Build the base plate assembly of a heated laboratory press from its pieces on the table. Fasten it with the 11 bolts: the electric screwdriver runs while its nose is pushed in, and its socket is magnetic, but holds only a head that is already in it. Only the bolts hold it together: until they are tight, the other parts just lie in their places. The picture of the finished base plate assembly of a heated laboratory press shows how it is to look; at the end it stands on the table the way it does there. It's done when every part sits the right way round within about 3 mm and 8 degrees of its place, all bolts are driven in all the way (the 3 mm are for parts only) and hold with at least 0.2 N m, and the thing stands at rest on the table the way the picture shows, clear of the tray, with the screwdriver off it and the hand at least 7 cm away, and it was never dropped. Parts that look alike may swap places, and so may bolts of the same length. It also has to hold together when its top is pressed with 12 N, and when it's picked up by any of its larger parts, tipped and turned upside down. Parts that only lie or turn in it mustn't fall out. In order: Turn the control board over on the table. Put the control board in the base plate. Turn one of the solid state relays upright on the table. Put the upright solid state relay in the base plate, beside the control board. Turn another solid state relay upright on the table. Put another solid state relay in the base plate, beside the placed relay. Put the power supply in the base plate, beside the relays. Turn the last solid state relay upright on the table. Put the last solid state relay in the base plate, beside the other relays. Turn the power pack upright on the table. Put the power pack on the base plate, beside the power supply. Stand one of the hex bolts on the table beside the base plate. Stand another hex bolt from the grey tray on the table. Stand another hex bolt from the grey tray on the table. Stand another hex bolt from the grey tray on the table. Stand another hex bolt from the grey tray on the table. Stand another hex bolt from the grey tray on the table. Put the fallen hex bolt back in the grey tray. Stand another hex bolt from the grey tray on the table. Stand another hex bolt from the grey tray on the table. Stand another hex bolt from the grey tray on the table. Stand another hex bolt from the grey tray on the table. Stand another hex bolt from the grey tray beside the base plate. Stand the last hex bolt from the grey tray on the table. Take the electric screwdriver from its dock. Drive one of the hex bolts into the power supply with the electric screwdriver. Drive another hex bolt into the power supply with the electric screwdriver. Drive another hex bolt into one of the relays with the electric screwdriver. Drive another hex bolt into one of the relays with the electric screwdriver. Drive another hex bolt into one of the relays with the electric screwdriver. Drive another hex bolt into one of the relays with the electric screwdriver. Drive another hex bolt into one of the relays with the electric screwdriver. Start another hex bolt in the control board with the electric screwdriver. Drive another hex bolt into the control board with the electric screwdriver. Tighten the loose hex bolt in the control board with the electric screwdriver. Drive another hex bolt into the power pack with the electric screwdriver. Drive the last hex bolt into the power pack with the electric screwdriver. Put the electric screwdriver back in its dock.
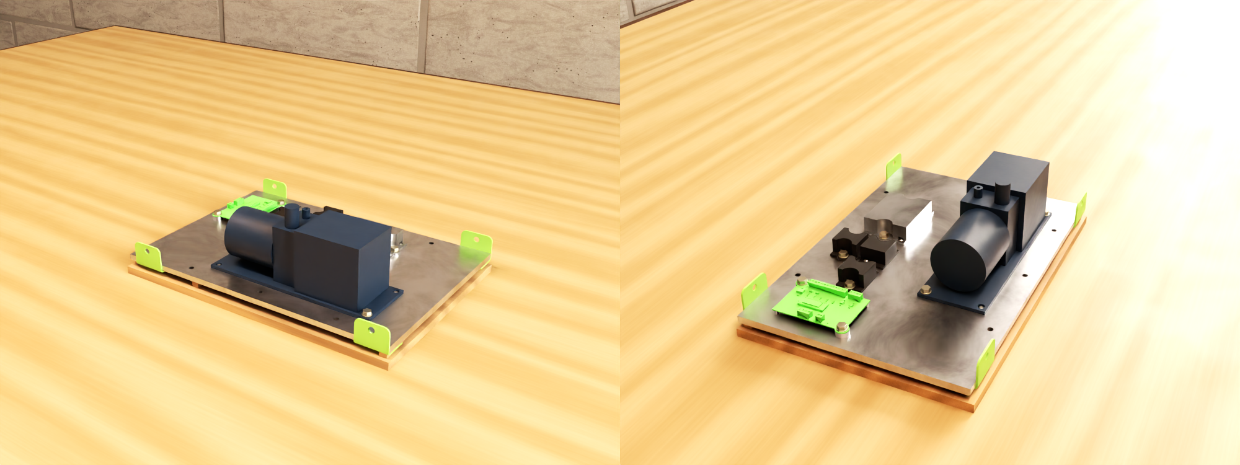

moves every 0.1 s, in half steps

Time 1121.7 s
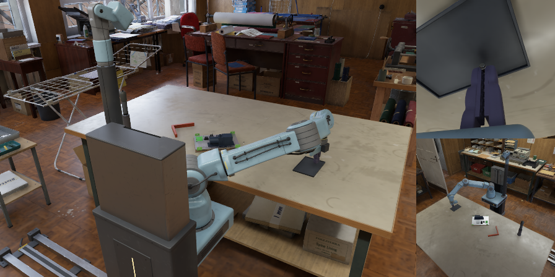C527 R617694570501600500576499565002e577627501

R497502497500466500500
R497500499500466500500
R496500499500466500500e502504495
R496502499500466500500
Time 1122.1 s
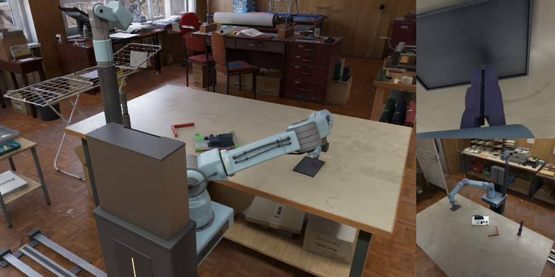C527 R616694570501600500557499582002e577627500

R495504498500464500500
R495502498500464500500
R496502499500466500500
R496504499500466500500
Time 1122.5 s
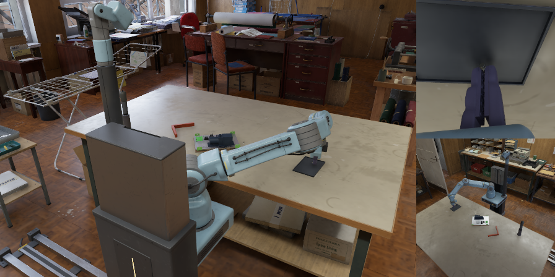C527 R615695569501600501533499595002e577626499

R496504499500468500500
R497504497500472500500e503506497
R499504498500480500500
R500504500500490500500
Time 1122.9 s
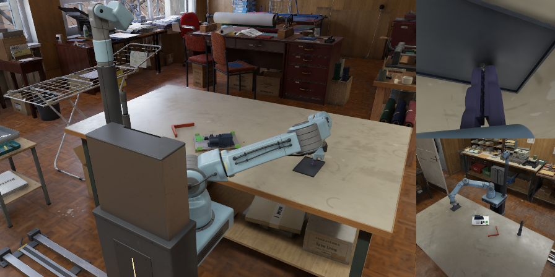C527 R614696569500600501512499599002e577627498

hold
hold
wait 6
R500502500
R500504500
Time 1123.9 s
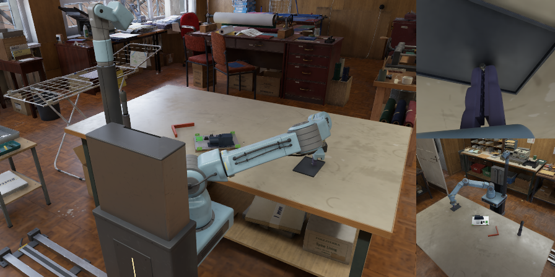C527 R614696569500600501511499599002e577627498

R500504500
R500504500
R500506500
R500506500
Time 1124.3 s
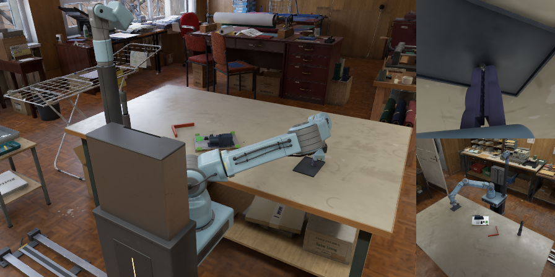C527 R614697569500600501511499599002e577628498

R500504500
R500500500
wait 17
R500500500500498500514
R500500500500498500503
